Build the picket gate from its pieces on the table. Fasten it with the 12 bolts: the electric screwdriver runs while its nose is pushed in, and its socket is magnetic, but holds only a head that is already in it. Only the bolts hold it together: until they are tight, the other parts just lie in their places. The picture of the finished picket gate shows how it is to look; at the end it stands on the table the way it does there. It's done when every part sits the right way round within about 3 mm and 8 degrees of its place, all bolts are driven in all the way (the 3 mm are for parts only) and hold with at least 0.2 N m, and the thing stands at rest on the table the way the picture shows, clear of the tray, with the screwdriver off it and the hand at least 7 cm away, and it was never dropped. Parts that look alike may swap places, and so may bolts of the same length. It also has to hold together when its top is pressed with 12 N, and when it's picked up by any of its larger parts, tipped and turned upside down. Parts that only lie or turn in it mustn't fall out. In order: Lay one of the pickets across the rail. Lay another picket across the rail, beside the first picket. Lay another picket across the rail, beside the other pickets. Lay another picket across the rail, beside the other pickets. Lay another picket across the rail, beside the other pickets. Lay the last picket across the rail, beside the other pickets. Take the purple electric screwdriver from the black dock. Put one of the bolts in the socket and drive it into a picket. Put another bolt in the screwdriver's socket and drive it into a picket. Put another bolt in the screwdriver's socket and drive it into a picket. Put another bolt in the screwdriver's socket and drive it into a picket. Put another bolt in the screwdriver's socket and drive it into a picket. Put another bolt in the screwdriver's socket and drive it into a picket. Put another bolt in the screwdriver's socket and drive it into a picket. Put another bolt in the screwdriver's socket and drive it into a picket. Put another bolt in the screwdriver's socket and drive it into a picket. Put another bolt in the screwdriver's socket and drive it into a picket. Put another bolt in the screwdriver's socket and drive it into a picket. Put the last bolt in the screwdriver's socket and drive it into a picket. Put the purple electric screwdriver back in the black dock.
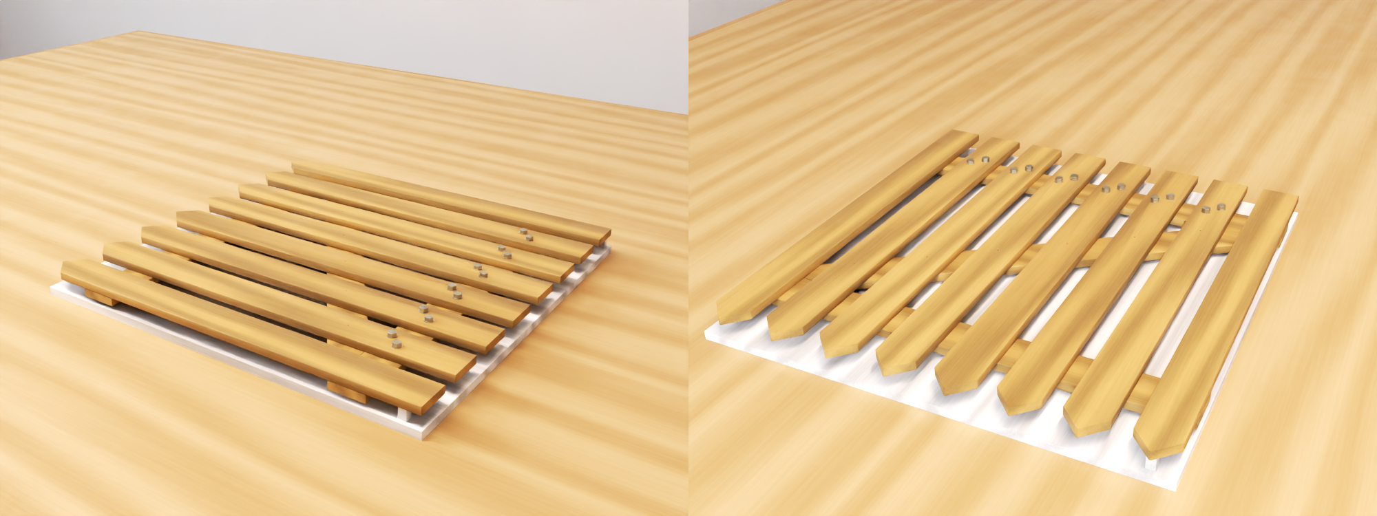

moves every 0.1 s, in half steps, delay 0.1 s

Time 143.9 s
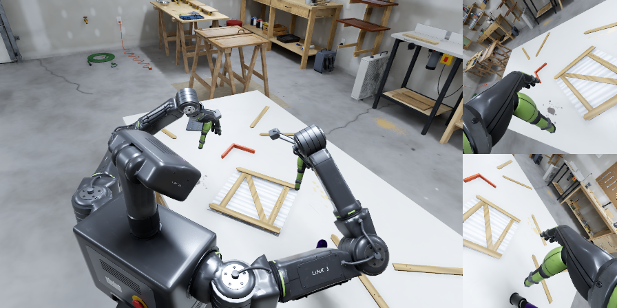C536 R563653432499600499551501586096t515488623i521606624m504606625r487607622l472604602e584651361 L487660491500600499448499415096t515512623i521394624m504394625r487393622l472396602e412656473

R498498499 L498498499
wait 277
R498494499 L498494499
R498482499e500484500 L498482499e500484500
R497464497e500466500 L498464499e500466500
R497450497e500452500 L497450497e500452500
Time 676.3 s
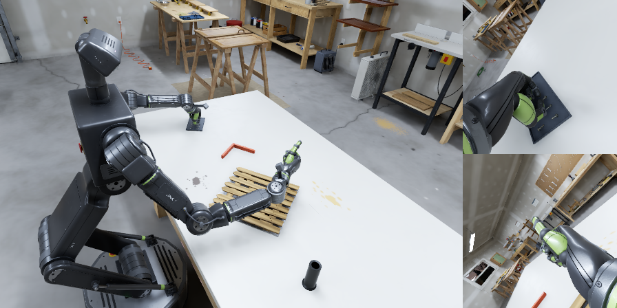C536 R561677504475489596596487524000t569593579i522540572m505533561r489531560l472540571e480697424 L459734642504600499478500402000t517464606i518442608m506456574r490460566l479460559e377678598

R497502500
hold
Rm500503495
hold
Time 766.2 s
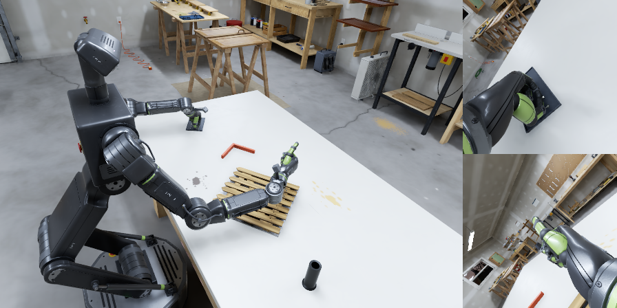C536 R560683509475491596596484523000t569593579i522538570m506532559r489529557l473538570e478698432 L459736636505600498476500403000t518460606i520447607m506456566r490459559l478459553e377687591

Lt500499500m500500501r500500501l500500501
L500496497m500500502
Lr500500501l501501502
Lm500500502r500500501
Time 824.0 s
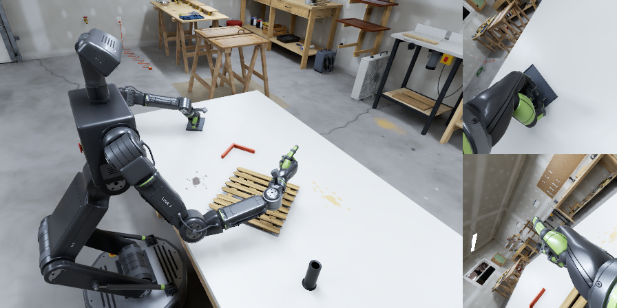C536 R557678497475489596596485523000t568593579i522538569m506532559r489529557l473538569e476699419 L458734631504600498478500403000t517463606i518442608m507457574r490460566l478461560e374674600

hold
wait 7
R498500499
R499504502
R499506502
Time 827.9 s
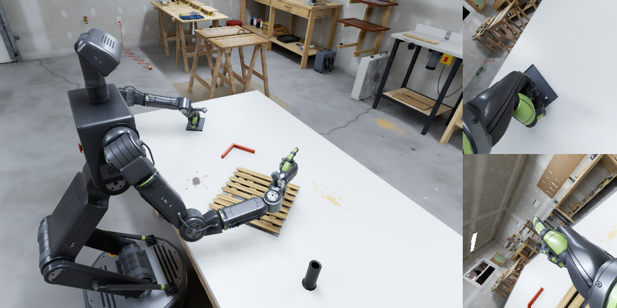C536 R557680497475489596596485523000t568593579i522537569m506532559r489529556l473538569e475700420 L458734631504600498478500403000t517463606i518442608m507457574r490460566l478461559e374674600

hold
R500498497
hold
hold
hold
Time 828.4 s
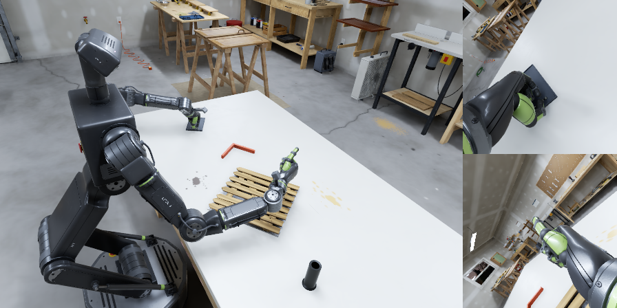C536 R558680497475489596596485523000t568593579i522537569m506532559r489529556l473538569e476700420 L458734631504600498478499403000t517463606i518442608m507457574r490460566l478461560e374674600

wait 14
R498496499
R498494499
R498492499
hold
hold
hold
hold
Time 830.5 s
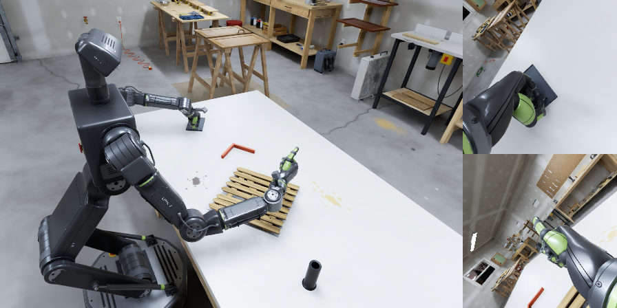C536 R558680497475489596596485523000t568593579i522537569m506532559r489529556l473538569e476700420 L458734631504600498478499403000t517463606i518442608m507457574r490460566l478461560e374674600

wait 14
R497496497
hold
R495496496
hold
R498496499
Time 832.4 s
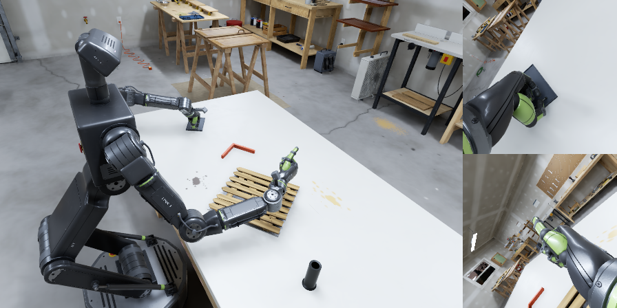C536 R557679496475489596596485523000t568593579i522537569m506532559r489529556l473538569e475700419 L458734631504600498478500403000t517463606i518442608m507457574r490460566l478461560e374674600

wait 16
R497500500
R499504502
R499508502
R498508499
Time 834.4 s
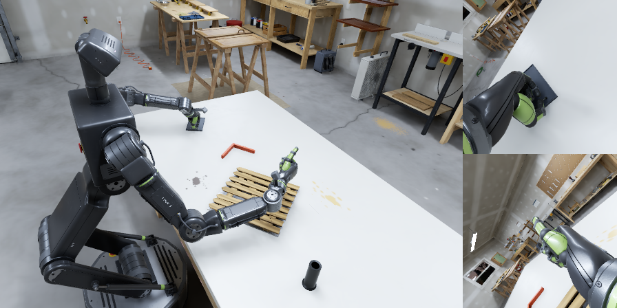C536 R557680497475489596596485523000t568593579i522537569m506532559r489529556l473538569e475700420 L458734631504600498478500403000t517463606i518442608m507457574r490460566l478461559e374674600

R497510497
R500496500
hold
hold
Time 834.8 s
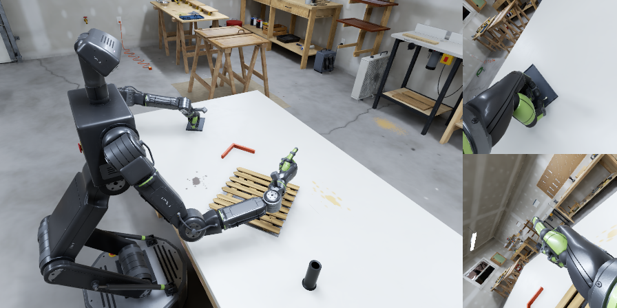C536 R557680497475490596596485523000t568593579i522537569m506532559r489529556l473538569e475700420 L458734631504600498478499403000t517463606i518442608m507457574r490460566l478461559e374674600

hold
hold
Rr500502496
hold
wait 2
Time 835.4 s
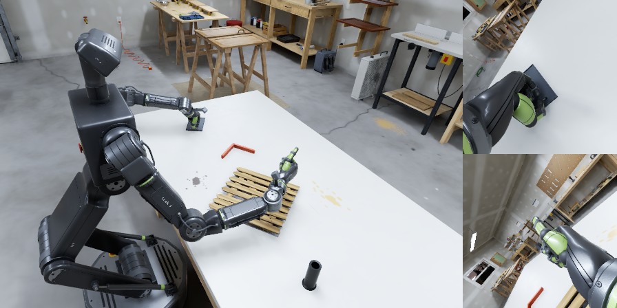C536 R557680497475489596596485523000t568593579i522537569m506532559r489529556l473538569e475700420 L458734631504600498478500403000t517463606i518442608m507457574r490460566l478461559e374674600

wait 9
R498498499
R498502499
R497506500
R497508500
R499508502
R500508500
R500508500
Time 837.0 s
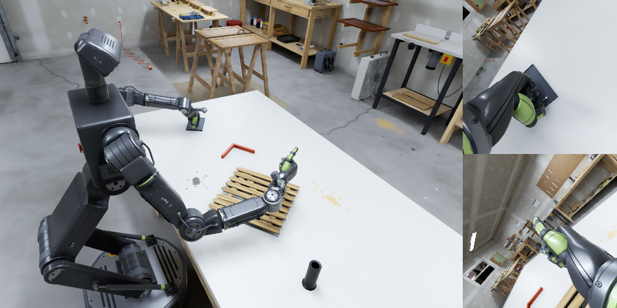C536 R557681497475490596596484523000t568593579i522537569m506532559r489529556l473538569e475700421 L458734631504600498478499403000t517463606i518442608m507457574r490460566l478461559e374674600

hold
hold
hold
hold
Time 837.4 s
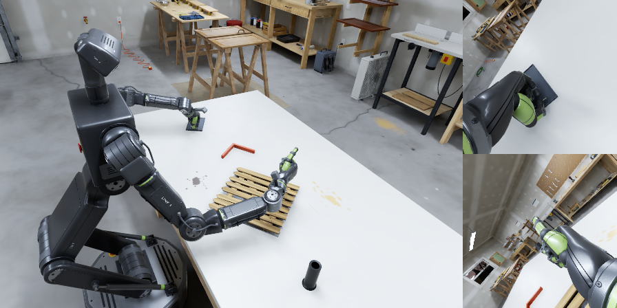C536 R557681498475490596596485523000t568593579i522537569m506532559r489529556l473538569e475700421 L458734631504600498478499403000t517463606i518442608m507457574r490460566l478461559e374674600

Re491512524
R497508497
hold
hold
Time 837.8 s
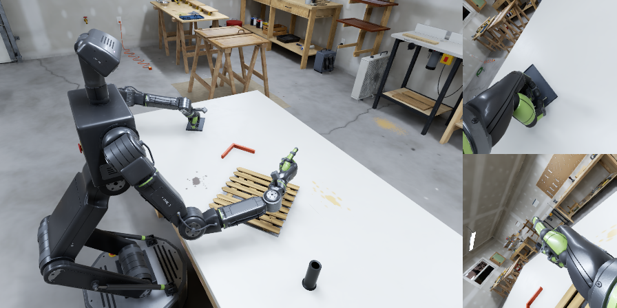C536 R557681498475490596596485523000t568593579i522537569m506532559r489529556l473538569e475701423 L458734631504600498478499403000t517463606i518442608m507457574r490460566l478461560e374674600

R498508499
hold
R498508499
hold
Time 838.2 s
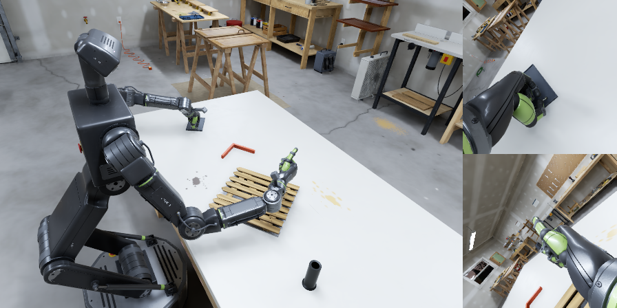C536 R557682498475490596596484523000t568593579i522537569m506532559r489529556l473538569e475701423 L458734631504600498478499403000t517463606i518442608m507457574r490460566l478461559e374674600

R498510499
hold
hold
hold
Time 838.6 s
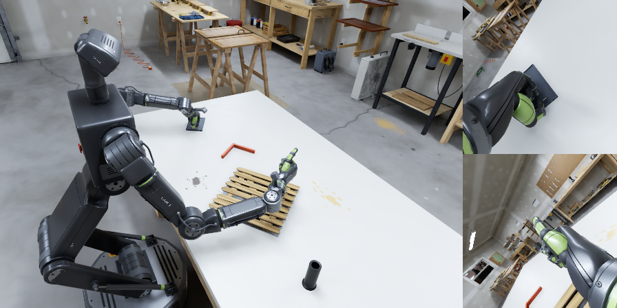C536 R557682498475491596596484523000t568593579i522537569m506532559r489529556l473538569e475701423 L458734631504600498478499403000t517463606i518442608m507457574r490460566l478461560e374674600

hold
R498510499
hold
hold
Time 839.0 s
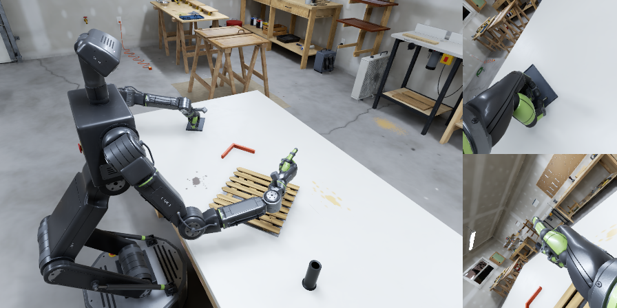C536 R557682498475491596596484523000t568593579i522537569m506532559r489529556l473538569e475701423 L458734631504600498478499403000t517463606i518442608m507457574r490460566l478461559e374674600

hold
hold
hold
hold
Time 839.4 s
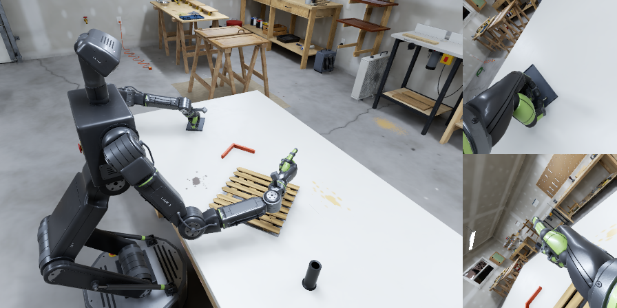C536 R557682498475491596596485523000t568593579i522537569m506532559r489529556l473538569e475701423 L458734631504600498478499403000t517463606i518442608m507457574r490460566l478461559e374674600

hold
hold
R500510497
hold
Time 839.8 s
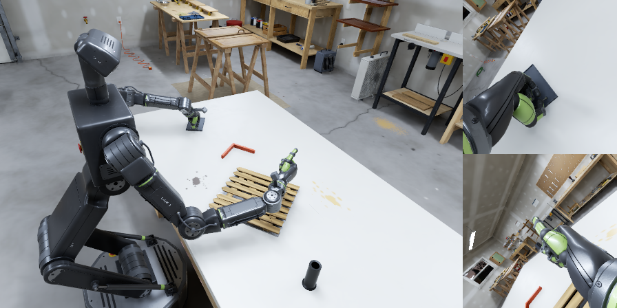C536 R557682498475491596596485523000t568593579i522537569m506532559r489529556l473538569e475701423 L458734631504600498478499403000t517463606i518442608m507457574r490460566l478461560e374674600

hold
R498508499
hold
R497510497
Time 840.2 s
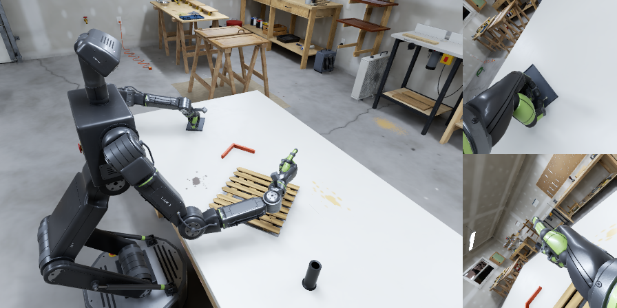C536 R557682498475491596596485523000t568593579i522537569m506532559r489529556l473538569e475701424 L458734631504600498478499403000t517463606i518442608m507457574r490460566l478461559e374674600

hold
hold
hold
hold
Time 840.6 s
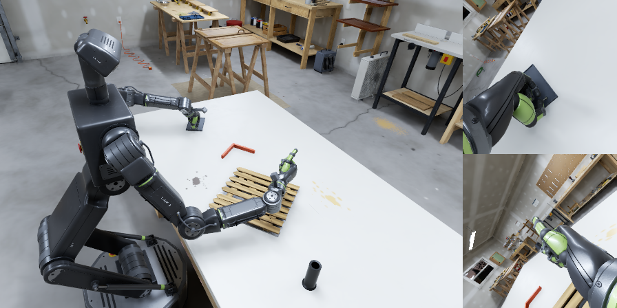C536 R557683498475491596596484524000t568593579i522537569m506532559r489529556l473538569e474701424 L458734631504600498478499403000t517463606i518442608m507457574r490460566l478461560e374674600

R498510499
hold
hold
hold
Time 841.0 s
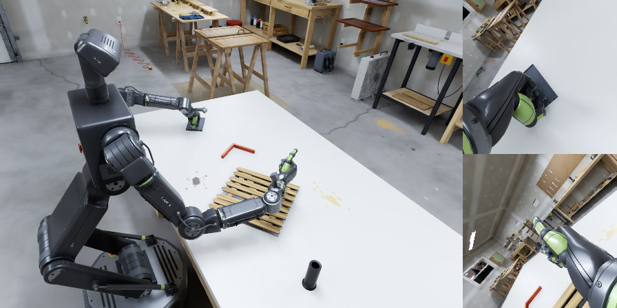C536 R557683498475491596596484524000t568593579i522537569m506532559r489529556l473538569e474701424 L458734631504600498478499403000t517463606i518442608m507457574r490460566l478461559e374674600

hold
Ri500501495l499500497
Rr499502496
R500510497
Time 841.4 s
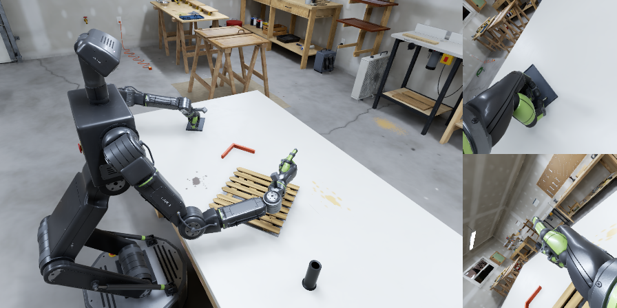C536 R557683498474491596596484524000t568593579i522537569m506532559r489529556l473537569e475701424 L458734631504600498478499403000t517463606i518442608m507457574r490460566l478461560e374674600

Rl500500497
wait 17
R498494496
R499468494
R499462494
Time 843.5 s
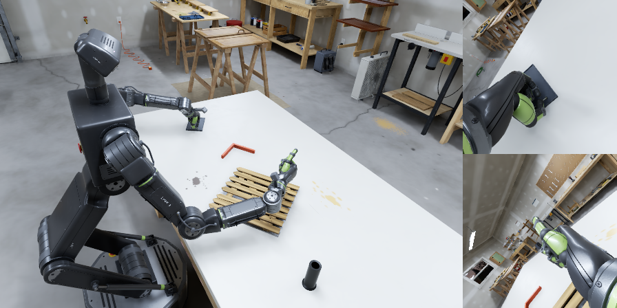C536 R557682498475491596596485524000t568593579i522537569m506532558r489529556l473537569e475701423 L458734631504600498478499403000t517463606i518442608m507457574r490460566l478461559e374674600

hold
hold
hold
R498496499
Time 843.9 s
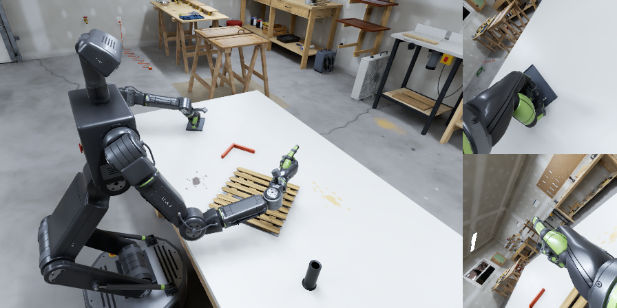C536 R557678497475489596596485523000t568593579i522537569m506532558r489529556l473537569e475701422 L458734631504600499478500403000t517463606i518442608m507457574r490460566l478461559e374674600

hold
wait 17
L501500498
L504504498
L503508497
